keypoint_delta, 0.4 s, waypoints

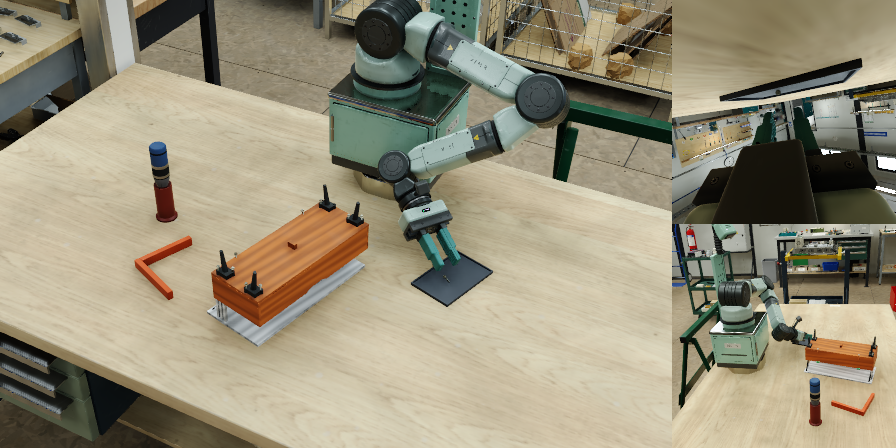R 223 1192 1445, 41 44 -80, 89 0 45, 28. Camera 1239, 0 61 80, 100 0 0

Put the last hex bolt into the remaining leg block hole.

R498506499517501509487501494
